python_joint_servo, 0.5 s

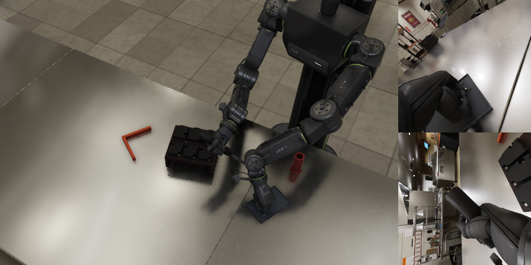R joints 37 -2 -32 77 -14 -31 164, 706 40 228, 67 67 31, 67 -39 -63, 0, tips 30 55 85, 16 30 59, 5 29 59, -7 25 56, -18 25 53. L joints 76 11 -113 41 62 -75 124, 657 224 0, 8 -2 -100, -22 -98 0, 0, tips 15 -33 90, 16 -44 91, 6 -37 58, -8 -34 51, -18 -33 46. Torso joints 689. Base. Camera 1339 598 1326, -45 -46 -76, -71 71 0
right.servo_j([0.646, -0.037, -0.559, 1.343, -0.236, -0.540, 2.857])
right.gripper.move(0.000)
right.move_thumb(0.030, 0.055, 0.085)
right.move_index(0.016, 0.030, 0.059)
right.move_middle(0.005, 0.029, 0.059)
right.move_ring(-0.007, 0.025, 0.056)
right.move_little(-0.018, 0.025, 0.053)
left.servo_j([1.330, 0.195, -1.970, 0.722, 1.086, -1.310, 2.160])
left.gripper.move(0.000)
left.move_thumb(0.015, -0.033, 0.090)
left.move_index(0.016, -0.044, 0.091)
left.move_middle(0.006, -0.037, 0.058)
left.move_ring(-0.008, -0.034, 0.051)
left.move_little(-0.018, -0.033, 0.046)
torso.move(0.689)
base.move(0.000, 0.000, 0.000)

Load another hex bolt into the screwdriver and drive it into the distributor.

right.servo_j([0.648, -0.035, -0.562, 1.347, -0.230, -0.548, 2.854])
right.move_thumb(0.028, 0.059, 0.083)
right.move_index(0.018, 0.038, 0.047)
right.move_middle(0.004, 0.038, 0.049)
right.move_ring(-0.009, 0.037, 0.043)
right.move_little(-0.019, 0.034, 0.038)
left.servo_j([1.345, 0.209, -1.967, 0.754, 1.085, -1.326, 2.167])
left.move_thumb(0.015, -0.035, 0.089)
left.move_index(0.016, -0.041, 0.090)
left.move_middle(0.006, -0.037, 0.055)
left.move_ring(-0.008, -0.036, 0.049)
left.move_little(-0.018, -0.034, 0.046)
